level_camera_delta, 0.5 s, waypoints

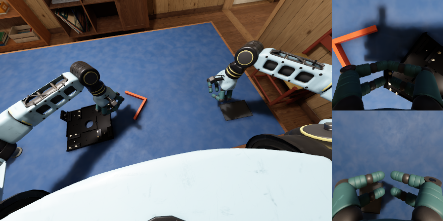R 221 505 329, -20 98 -7, -32 0 95, 9, tips 19 -13 109, 19 13 109, -19 13 109, -19 -13 109. L -246 546 278, 10 99 -8, -64 0 -77, 0, tips 19 5 108, 19 -6 108, -19 -11 109, -19 12 109. Base. Camera 1370, 0 90 44, 100 0 0

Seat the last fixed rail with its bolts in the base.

R500500500500500500499t500500500i500499500m500500500r500500500 L440500497500438500500t500494495i500510492m500512491r500488491 B500500500
